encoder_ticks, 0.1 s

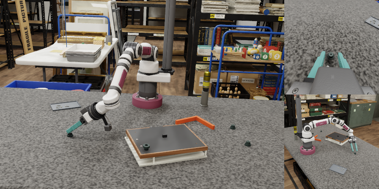R joints 14 71 59 -78 82 103, 444 -304 39, -26 -72 -65, -94 34 0, 38. Camera 1596 27 608, -94 -3 -33, -5 100 4
2212,2861,2723,1166,2976,3218,38

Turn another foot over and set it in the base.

2217,2884,2708,1164,2965,3226,38
